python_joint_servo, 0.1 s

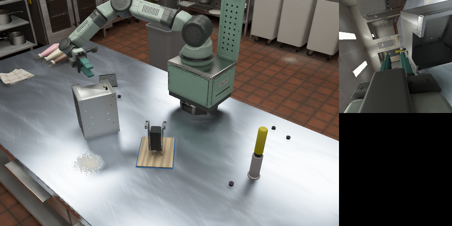R joints 71 72 37 70 30 95 -39, 421 -288 256, 23 96 -13, -4 -12 -99, 29. Camera 1136 789 892, -62 -54 -57, -66 76 0
arm.servo_j([1.247, 1.260, 0.650, 1.229, 0.523, 1.653, -0.673])
arm.gripper.move(0.029)

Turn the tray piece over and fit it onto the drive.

arm.servo_j([1.093, 1.225, 0.605, 1.073, 0.339, 1.815, -0.631])
arm.gripper.move(0.032)
